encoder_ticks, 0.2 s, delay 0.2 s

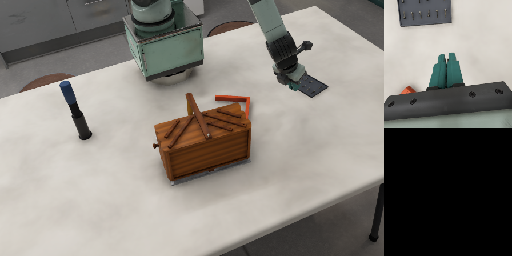R joints -30 55 -3 92 48 39 58, 436 314 111, -14 42 -90, 93 36 2, 6. Camera 1240 -337 920, -67 22 -70, 39 92 -8
1705,2671,2017,3093,2595,2492,2703,6

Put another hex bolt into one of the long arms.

1643,2613,1862,3087,2419,2549,2768,0
